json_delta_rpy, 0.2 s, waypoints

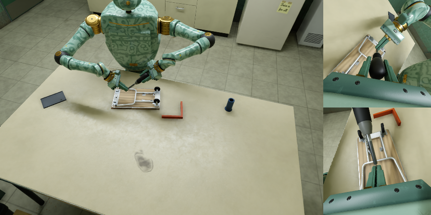R 467 -9 853, 0 67 -74, 100 -1 -1, 2. L 469 106 951, 0 -74 -67, -87 -33 37, 34. Base. Camera 1473 246 1854, -65 -2 -76, -3 100 1

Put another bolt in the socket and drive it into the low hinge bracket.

{"right": {"position": {"x": -0.4, "y": 0.3, "z": 1.1}, "rotation": {"roll": 0.1, "pitch": -0.4, "yaw": 0.2}, "grip": 0.04}, "left": {"position": {"x": -0.3, "y": -4.0, "z": -2.6}, "rotation": {"roll": 0.2, "pitch": 0.1, "yaw": 0.0}, "grip": 0.22}, "base": {"forward": -0.1, "left": -0.3, "turn_left": 0.0}}
